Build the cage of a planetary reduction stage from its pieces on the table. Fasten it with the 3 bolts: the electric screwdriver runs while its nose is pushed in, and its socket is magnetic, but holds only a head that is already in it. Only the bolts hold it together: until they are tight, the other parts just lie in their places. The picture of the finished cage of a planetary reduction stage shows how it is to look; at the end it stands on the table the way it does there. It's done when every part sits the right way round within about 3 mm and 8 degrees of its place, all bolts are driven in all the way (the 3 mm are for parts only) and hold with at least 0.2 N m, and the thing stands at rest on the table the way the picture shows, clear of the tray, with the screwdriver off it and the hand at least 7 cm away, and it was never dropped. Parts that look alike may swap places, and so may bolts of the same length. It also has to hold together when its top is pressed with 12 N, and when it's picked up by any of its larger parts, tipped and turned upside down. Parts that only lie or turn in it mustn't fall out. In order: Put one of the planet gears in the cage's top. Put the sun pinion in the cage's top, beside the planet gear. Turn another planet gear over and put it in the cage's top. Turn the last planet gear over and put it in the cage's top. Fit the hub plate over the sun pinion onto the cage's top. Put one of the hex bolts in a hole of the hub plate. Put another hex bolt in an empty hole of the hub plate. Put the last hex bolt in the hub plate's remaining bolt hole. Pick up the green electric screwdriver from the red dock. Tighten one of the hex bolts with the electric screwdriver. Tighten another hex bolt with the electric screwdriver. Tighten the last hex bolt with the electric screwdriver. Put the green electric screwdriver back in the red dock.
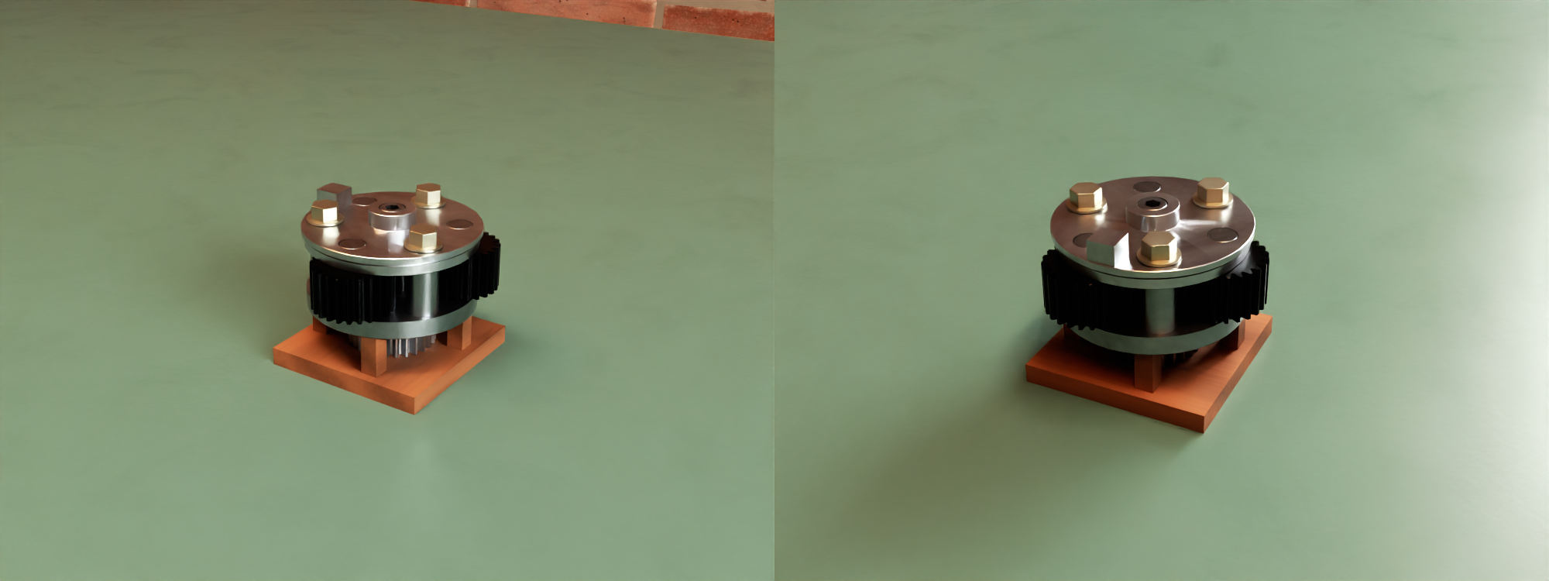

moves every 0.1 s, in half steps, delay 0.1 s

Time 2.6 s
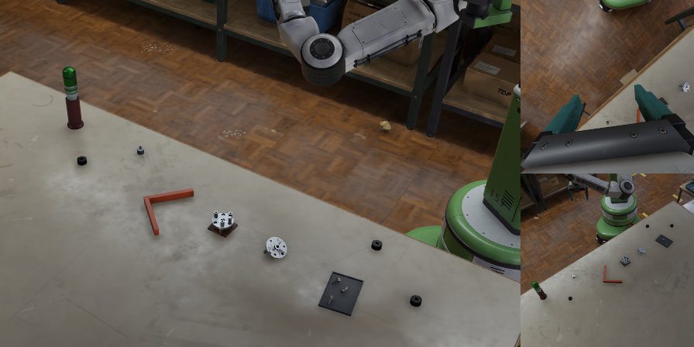C539 R534752706500600500539500408094e547725631

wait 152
B500500503
B500500510
B500500521
B500500532
B500500542
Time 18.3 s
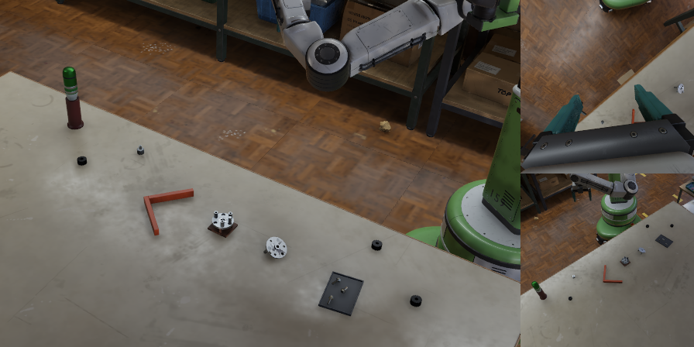C539 R534752696500600500544500410094e552725622

B500500551
B500500559
B500500566
B500500572
B500500576
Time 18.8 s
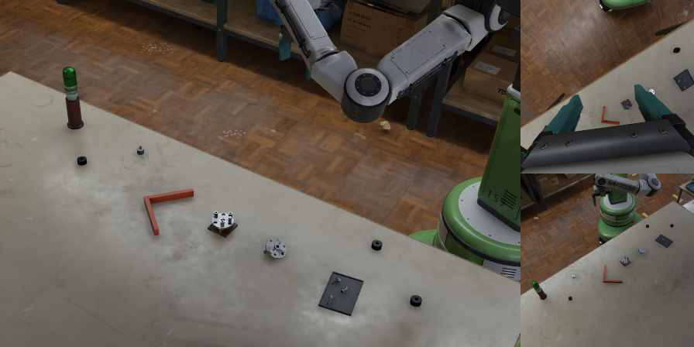C539 R539752656500600500564500423094e573725588

B500500578
B500500578
B500500576
B500500573
B500500568
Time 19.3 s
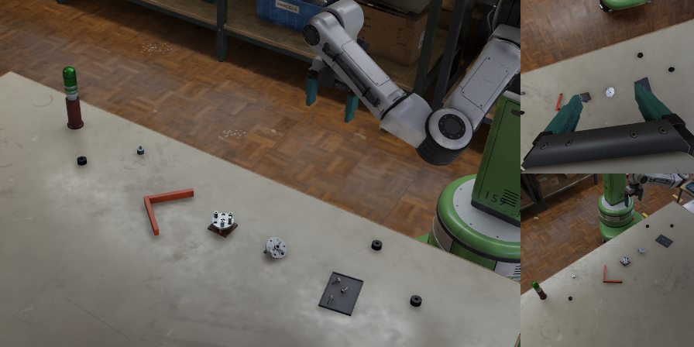C539 R558752610500600500583500445094e610725555

B500500562
B500500554
B500500545
B500500536
B500500525
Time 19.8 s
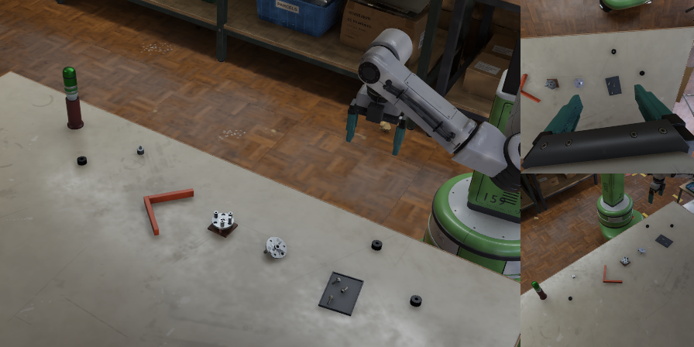C539 R577752584500600500592501462094e640725540

B500500513
hold
hold
hold
hold
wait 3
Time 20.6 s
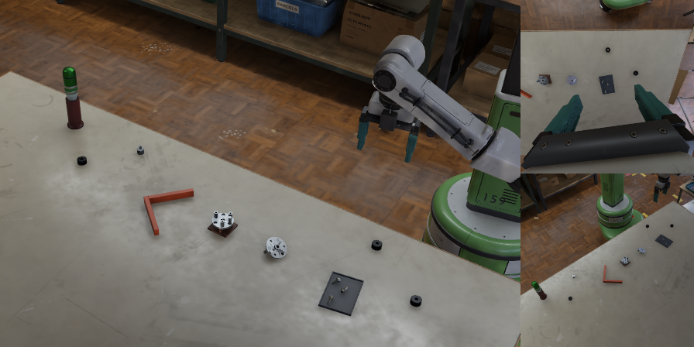C539 R580752581500600500593500464094e643725539

hold
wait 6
B499497500
B499492500
B498489500
B497485500
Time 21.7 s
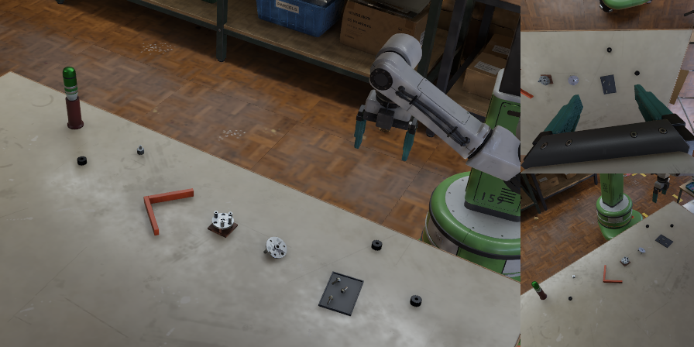C539 R577752582500600500593500464094e640725540

B497481500
R498500501 B496477500
B495474500
B494470500
B494466499
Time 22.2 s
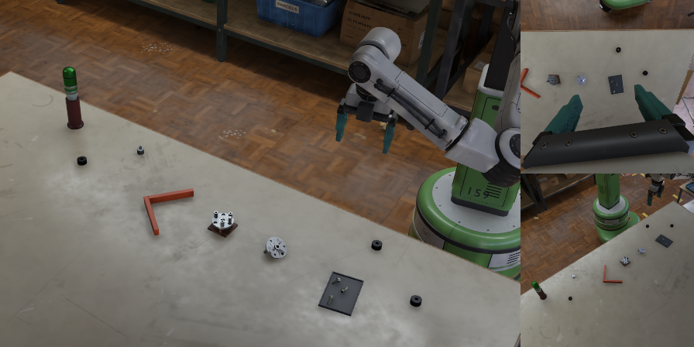C539 R566752590500600500593500464094e629725547

B494464499
B493461500
B492457500
B491454499
B491452499
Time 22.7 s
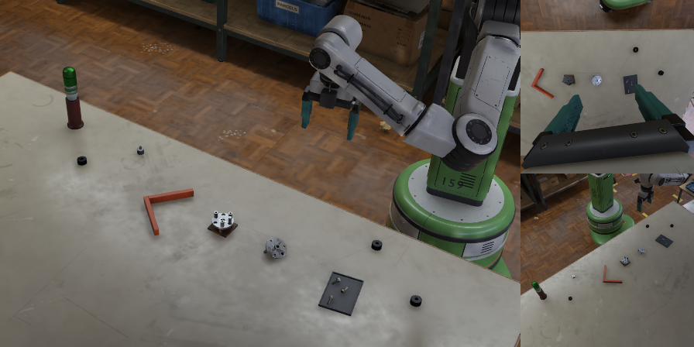C539 R546752602500600500593500464094e609725560

B491450500
B491448500
B490447500
B490445500
B490443499
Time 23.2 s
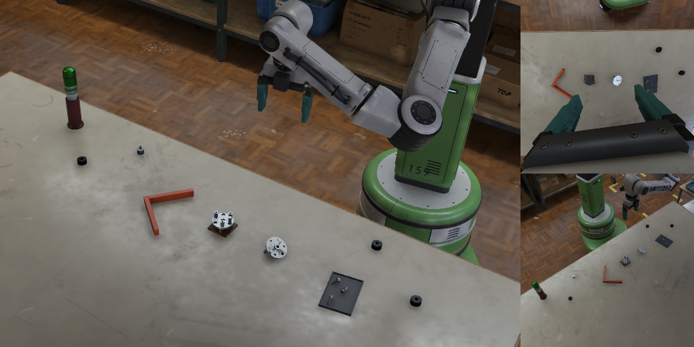C539 R521752617500600500593500464094e584725575

B490443499
B489442500
B489442500
B490442499
B490442499
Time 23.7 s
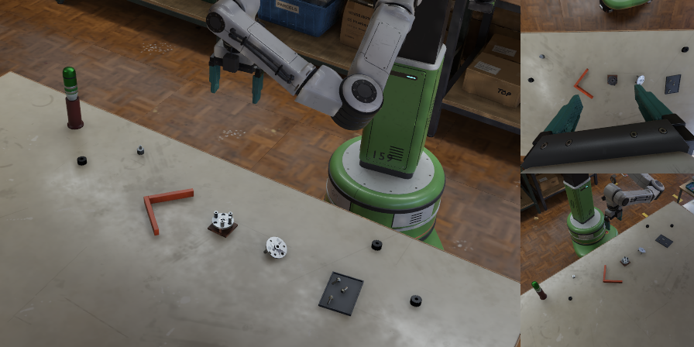C539 R490752636500600500593500463094e556725592

B489442500
B489442499
B490444499
B490445500
B490447500
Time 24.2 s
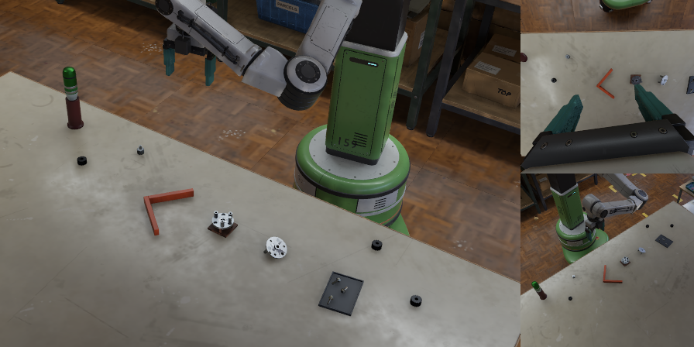C539 R466752652500600500593500463094e529725609

B491449499
B491450499
B491453500
B492456500
B493458500
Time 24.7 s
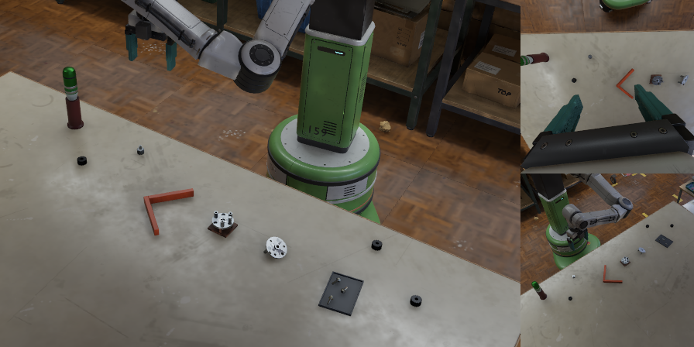C539 R443752666500600500593500463094e505725624

B493461499
B493464499
B494467500
B495471500
B495475500
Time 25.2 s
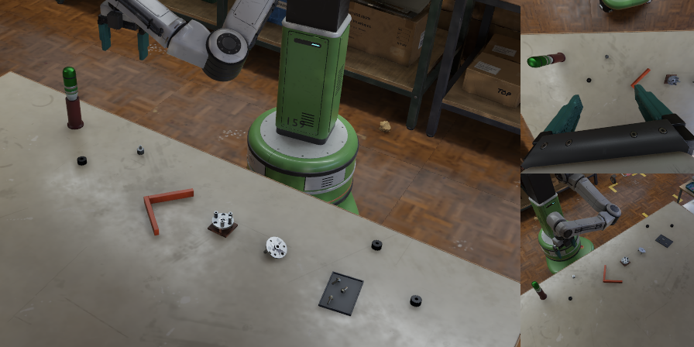C539 R426752677500600500593500463094e489725634

B496478500
B497482500
B497486500
B498490500
B499494500
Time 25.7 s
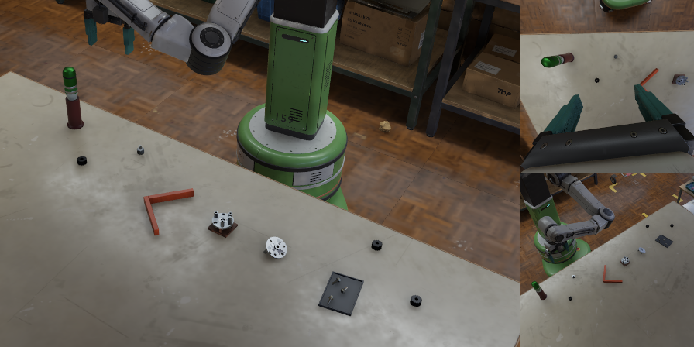C539 R418752682500600500593500463094e481725639

hold
hold
hold
hold
hold
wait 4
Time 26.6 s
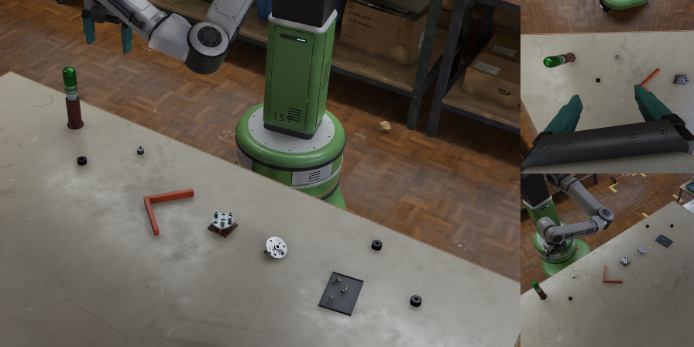C539 R417752682500600500593500463094e480725639

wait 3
R501502496
R504506486
R508514472
R511524457502498499500
R517532440e556510486
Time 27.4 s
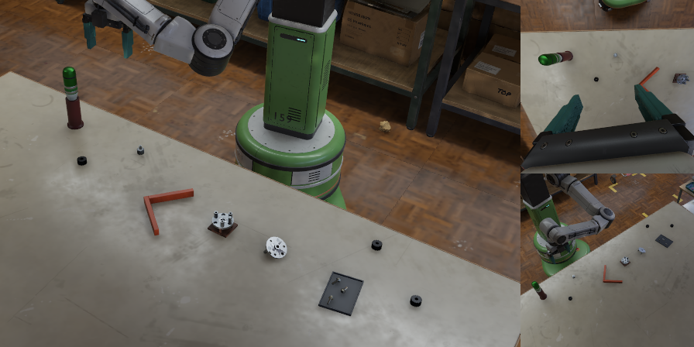C539 R419755677500600501593500463094e485727638

R525540427
R534546416501500502500
R542554409e590518492
R555558403500498500500
R566562399500498500500
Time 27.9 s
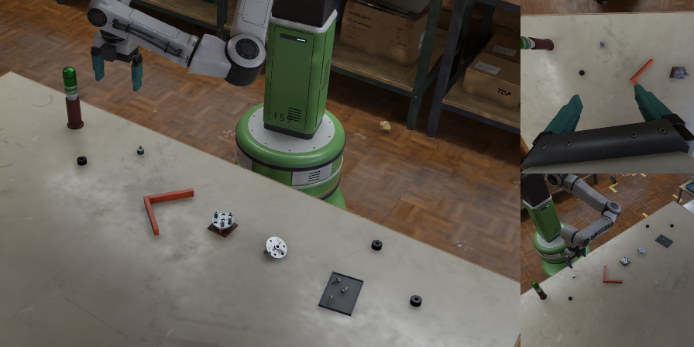C539 R429768654499600502593501464094e507731636

R576564402e604522509
R585566406
R592566412
R596564419498500501500
R596560432498502501500
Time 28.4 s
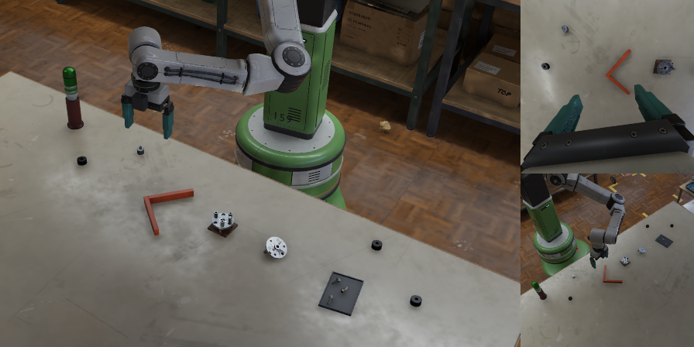C539 R454787629499600501593502464094e533737641

R593556443
R586552454497502499500
R576544463
R564536476
R549526482499500498500
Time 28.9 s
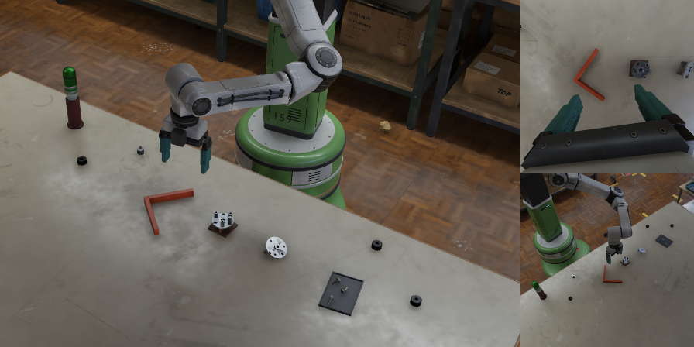C539 R472798619499600500593501463094e550742650

R532516490499502498500
R515506495
R504502499
R500500500
hold
hold
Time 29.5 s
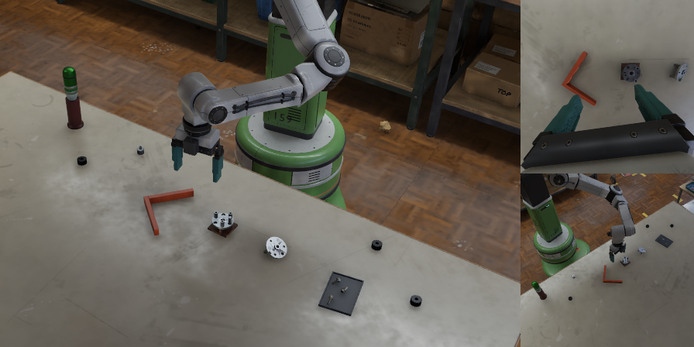C539 R477800618500600500592500462094e552742652

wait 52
B499495500
B497483500
B495471500
B494462500
B493455500
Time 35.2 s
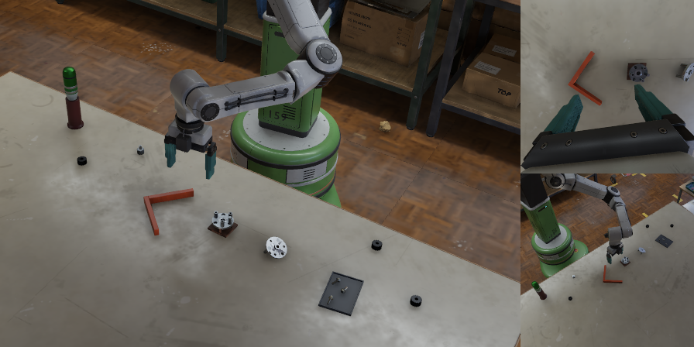C539 R469800623500600500592500462094e542742658

B493453500
B493455500
B493461500
B495470500
B497483500
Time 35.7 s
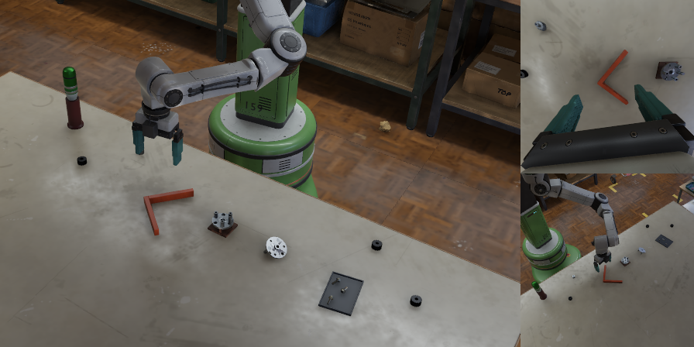C539 R449800635500600500592500462094e523742669

hold
hold
hold
hold
hold
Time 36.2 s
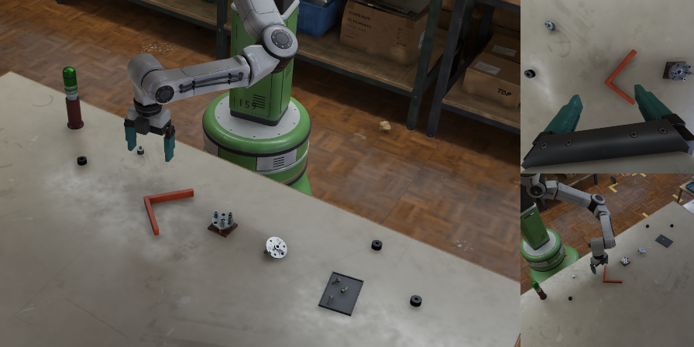C539 R446800636500600500592500462094e522742670

hold
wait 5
R500500500500500500460
R493502504500506500460
R481504512500514500460
R460510525500528500500
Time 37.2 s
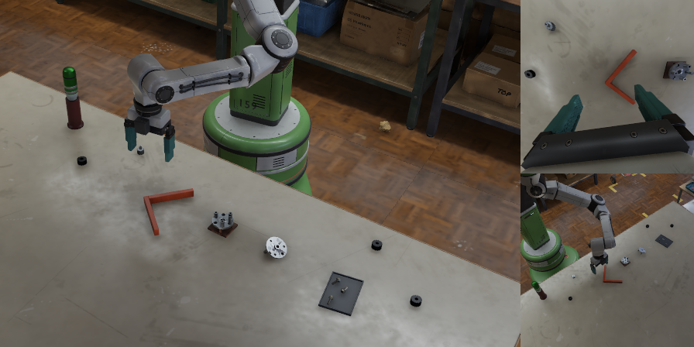C539 R446801637500600500591500459094e521742670

R439516540500544500460
R422524550500556500460
R412528553500562500467e435500473
R407534557500566500500
R408536559498566501500
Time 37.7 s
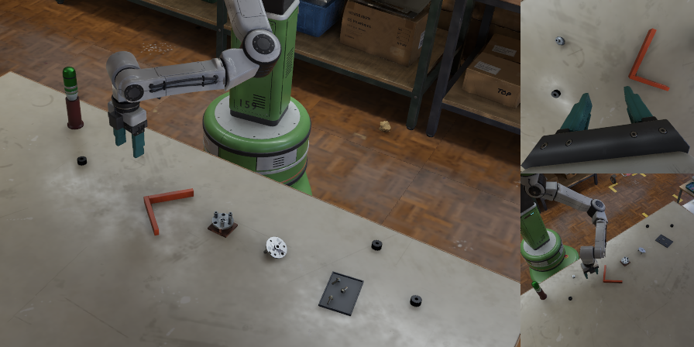C539 R425807649500600500559500420046e506743664

R409540558501566502500
R413542555501564502500e414504488
R415546555500564500500
R414550553498562501500
R418550551501560502500
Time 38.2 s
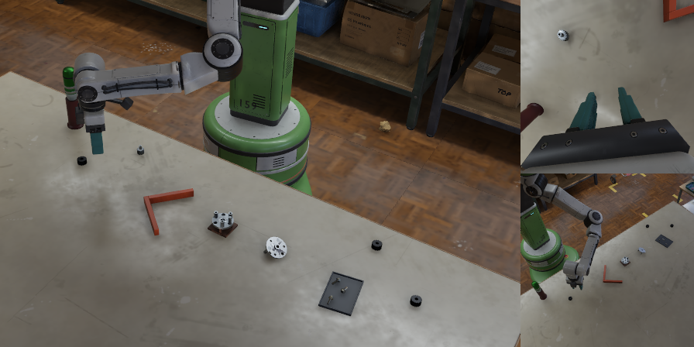C539 R404818663500600500510500401040e483745661

R425548547501554502500
R440536536501542502500
R460524525498530501500
R479512513498516501500e473496502
R492506507
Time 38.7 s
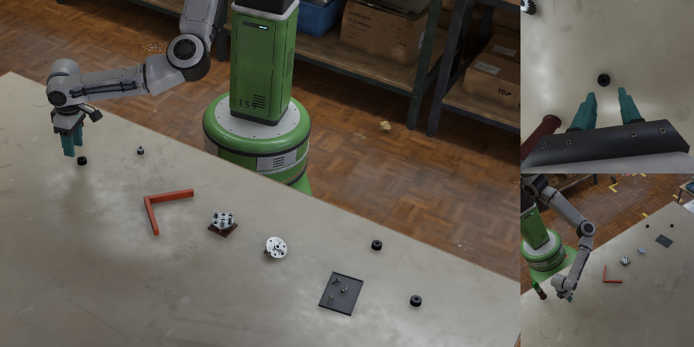C539 R388828672500600500471500404040e467746664

R498500501501500502500
hold
hold
hold
hold
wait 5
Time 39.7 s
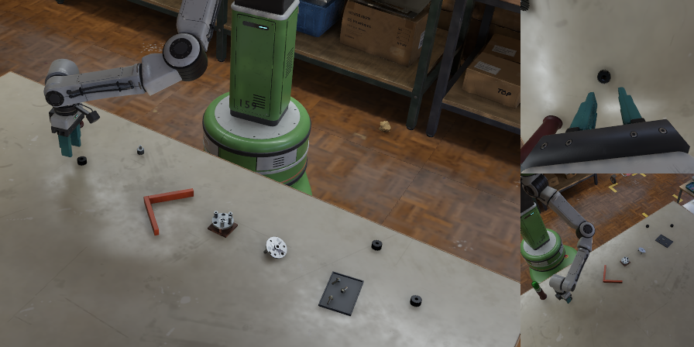C539 R387828672499600500471500404040e467746664

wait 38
R500500500500500500494
R504504499
R510510497
R515518495500500500504
R517528495
R514530498
R508528499
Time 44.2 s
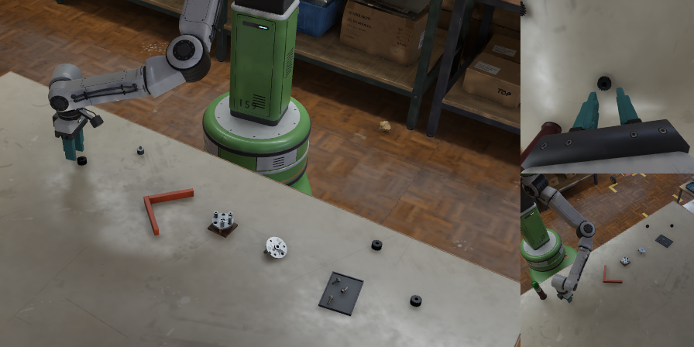C539 R390833671499600500471500404034e470749665

R506518498
R502510499
hold
hold
R500500500
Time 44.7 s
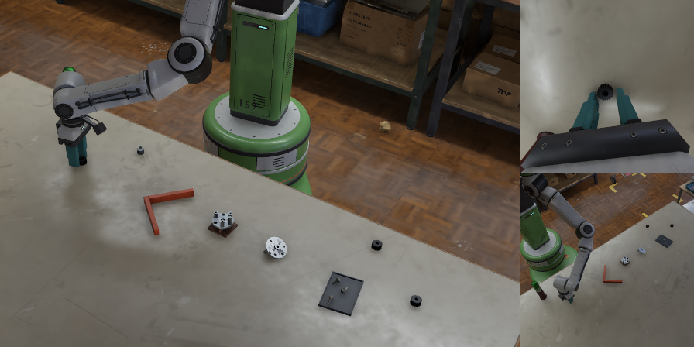C539 R391836671499600500471500404034e470750666

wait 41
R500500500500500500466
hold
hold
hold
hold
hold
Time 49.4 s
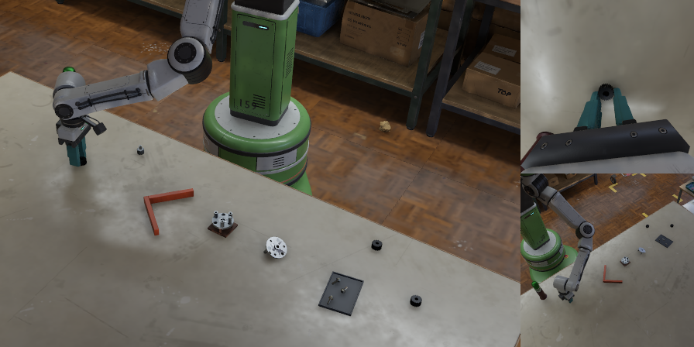C539 R391836671499600500471500404025e470750666

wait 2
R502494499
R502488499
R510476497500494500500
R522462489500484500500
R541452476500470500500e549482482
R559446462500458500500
